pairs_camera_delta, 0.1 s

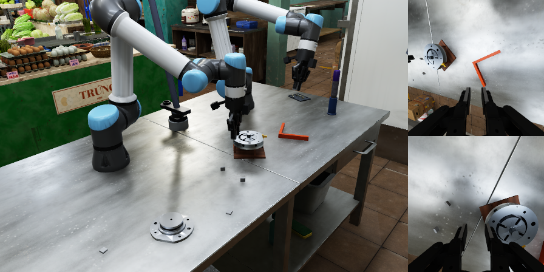R 121 -18 1278, 4 90 44, 37 -42 83, 33. L 414 -226 1453, -21 96 19, 68 0 73, 20. Camera 673, -4 -90 -43

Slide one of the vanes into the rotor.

R: position x=-31 y=+19 z=-34 rotation rx=-0.3 ry=-0.1 rz=+0.3 grip=+1 | L: position x=+0 y=+0 z=+0 rotation rx=+0.1 ry=+0.0 rz=-0.1
